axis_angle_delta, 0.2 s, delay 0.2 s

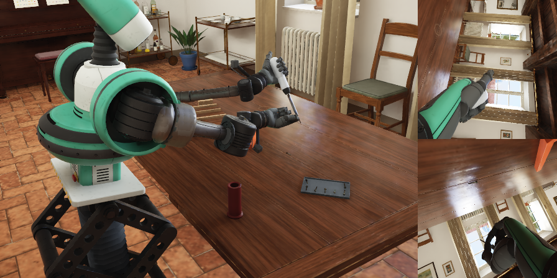R 730 -1 153, 81 -55 22, 58 65 -49, 0, tips 18 42 106, 19 54 108, 6 45 63, -10 43 56, -22 41 51. L 755 108 354, 74 -32 59, -60 -71 37, 0, tips 68 -94 79, 21 -36 79, 5 -30 68, -11 -28 65, -27 -34 70. Base. Camera -230 -1033 706, 44 79 -41, 86 -50 -4

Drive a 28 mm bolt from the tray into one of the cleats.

right position: 0.0 -0.1 0.1; thumb: 0.3 1.4 -0.8; index: 0.4 -1.6 -1.3; middle: 0.0 0.0 0.0; ring: 0.0 0.0 0.0; little: 0.1 0.0 0.1
left position: 0.0 0.0 0.1; rotation: -0.36 0.93 -0.02 0.2; thumb: -0.4 -0.1 0.2; index: 0.1 -0.1 -0.6; middle: 0.0 -0.2 -0.6; ring: -0.1 -0.2 -0.5; little: 0.0 -0.1 -0.4
base: 0.0 0.0 0.0
